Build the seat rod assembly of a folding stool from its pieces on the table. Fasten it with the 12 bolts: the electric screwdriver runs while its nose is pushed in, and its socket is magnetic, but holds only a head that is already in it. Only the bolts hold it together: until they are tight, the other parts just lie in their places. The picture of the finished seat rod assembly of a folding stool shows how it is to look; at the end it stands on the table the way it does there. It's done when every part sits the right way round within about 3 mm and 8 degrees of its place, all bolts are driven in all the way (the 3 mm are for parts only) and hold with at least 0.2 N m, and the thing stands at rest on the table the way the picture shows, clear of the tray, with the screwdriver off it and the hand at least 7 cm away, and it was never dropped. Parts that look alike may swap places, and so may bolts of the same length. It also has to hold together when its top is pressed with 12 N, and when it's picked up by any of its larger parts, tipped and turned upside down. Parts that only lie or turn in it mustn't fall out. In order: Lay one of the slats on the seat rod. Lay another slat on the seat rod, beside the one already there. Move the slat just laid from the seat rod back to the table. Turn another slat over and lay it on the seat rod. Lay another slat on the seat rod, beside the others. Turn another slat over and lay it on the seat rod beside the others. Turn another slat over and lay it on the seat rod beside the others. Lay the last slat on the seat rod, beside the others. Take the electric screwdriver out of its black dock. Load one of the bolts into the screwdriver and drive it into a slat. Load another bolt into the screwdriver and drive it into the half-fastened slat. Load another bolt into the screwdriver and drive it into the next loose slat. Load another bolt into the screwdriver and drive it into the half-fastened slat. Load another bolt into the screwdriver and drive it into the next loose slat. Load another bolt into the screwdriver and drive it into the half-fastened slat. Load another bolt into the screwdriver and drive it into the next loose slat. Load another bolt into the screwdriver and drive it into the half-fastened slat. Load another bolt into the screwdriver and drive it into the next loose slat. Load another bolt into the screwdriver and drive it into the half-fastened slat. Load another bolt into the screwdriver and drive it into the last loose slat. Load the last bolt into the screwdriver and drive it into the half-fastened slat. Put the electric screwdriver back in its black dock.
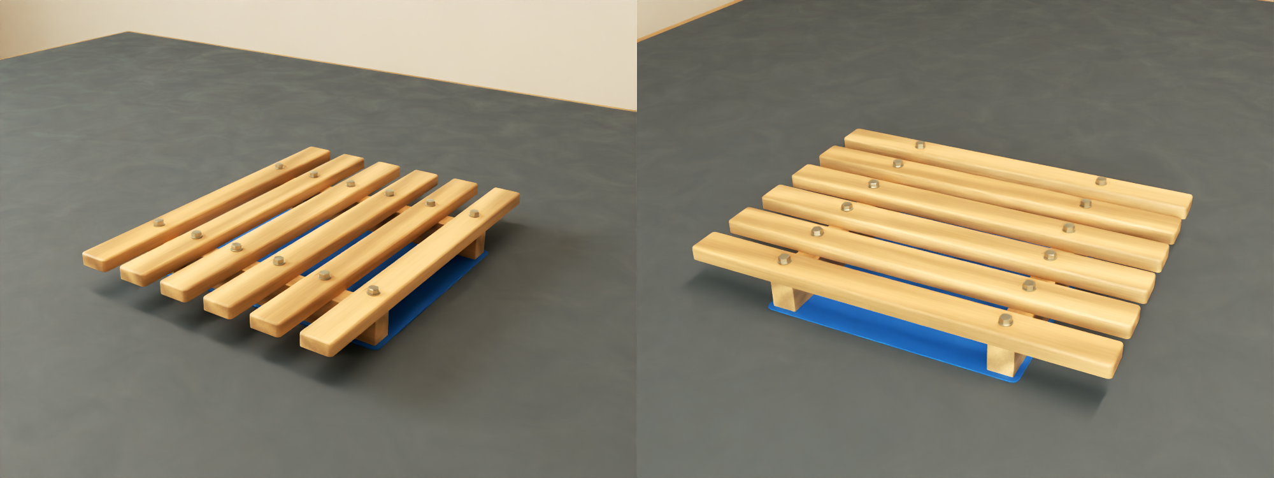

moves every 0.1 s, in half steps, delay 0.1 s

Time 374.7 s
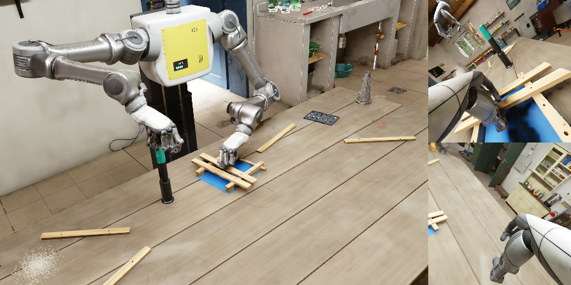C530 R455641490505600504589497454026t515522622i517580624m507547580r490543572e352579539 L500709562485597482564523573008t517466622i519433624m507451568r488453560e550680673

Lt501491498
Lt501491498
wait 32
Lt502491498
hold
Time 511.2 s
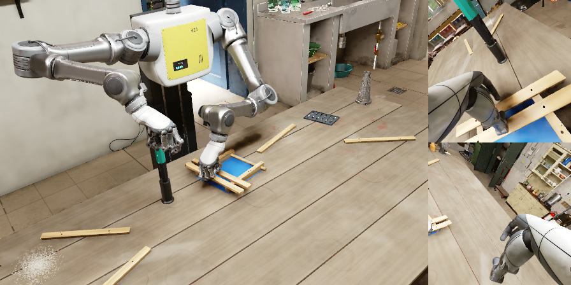C530 R455641490505600504589497454026t515522622i517580624m507547580r490543572e352579539 L486706548515597519565476572015t516471622i518427624m507453580r489457571e540666631

L552440534497490501500e549486520
L575458546497484501500
L588472552497482501500
L590476553497482501500
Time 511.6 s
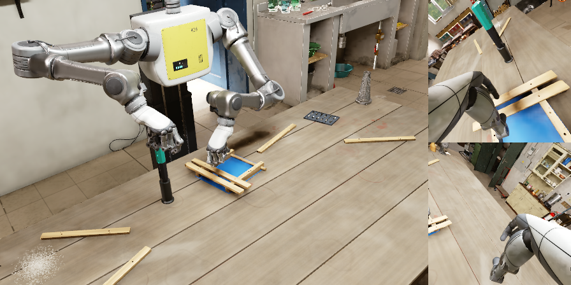C530 R455641490505600504589497454026t515522622i517580624m507547580r490543572e352579539 L494695553513598518561478576022t515476622i517422624m507453580r489457571e550665637

L591478554497480501500
L593480555497480501500
L593478555497482501500
L593476555497482501500
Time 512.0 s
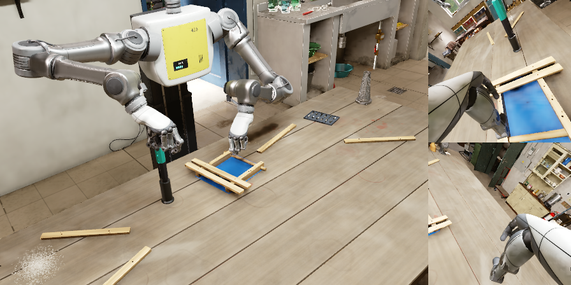C530 R455641490505600504589497454026t515522622i517580624m507547580r490543572e352579539 L516689565510598516548482586022t515476622i517422624m507453580r489457571e562666653

L593478555497480501500
L592480557497480501500
L589478557496480500500
L590478556496480500500
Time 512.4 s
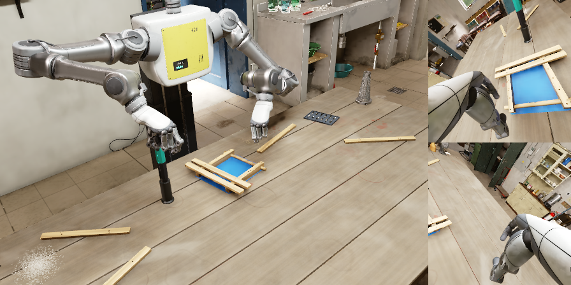C530 R455641490505600504589497454026t515522622i517580624m507547580r490543572e352579539 L536684577507599514535485592022t515476622i517422624m507453580r489457571e571664670

L591478554497482501500
L591478551497482501500
L591478551496480500500
L590478553494480501500
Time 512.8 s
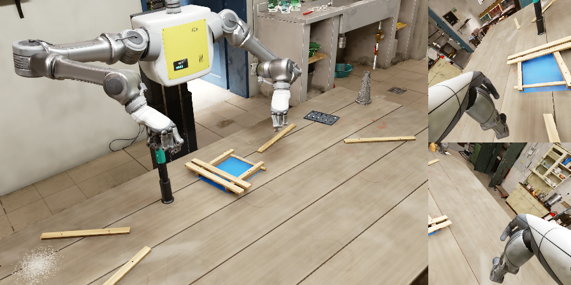C530 R455641490505600504589497454026t515522622i517580624m507547580r490543572e352579539 L556679589504599511521488597022t515476622i517422624m507453580r489457571e577659688

L589478555494482501500e511476571
L586480555497482501500
L587478554497480501500
L588476552496480500500
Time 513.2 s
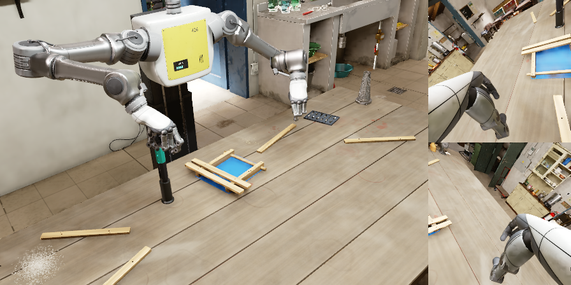C530 R455641490505600504589497454026t515522622i517580624m507547580r490543572e352579539 L575675600502600508507492599022t515476622i517422624m507453580r489457571e580653705

L590476553496482500500
L591476554496482500500e497472553
L589478555496482500500
L581480552497482501500
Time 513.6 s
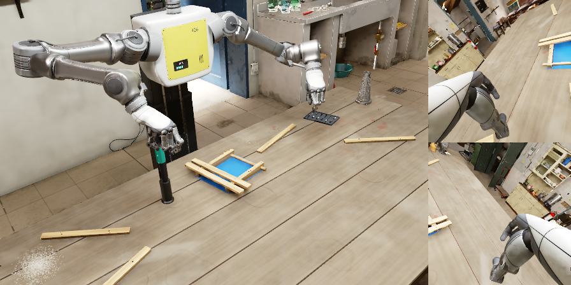C530 R455641490505600504589497454026t515522622i517580624m507547580r490543572e352579539 L595670612500600504493496600022t515476622i517422624m507453580r489457571e580646719

L563484543497486501500
L544488528498490499500
L524494515498494499500
hold
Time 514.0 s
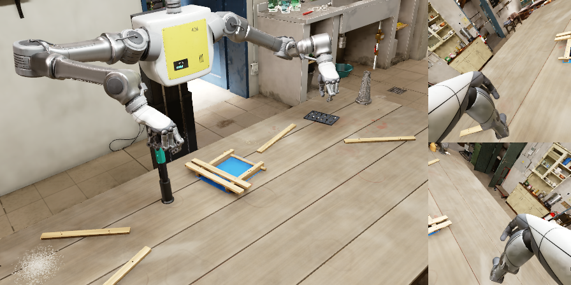C530 R455641490505600504589497454026t515522622i517580624m507547580r490543572e352579539 L609666621499600502483498598022t515476622i517422624m507453580r489457571e580641726

L499498502
L497498501501500498500
L499498502
hold
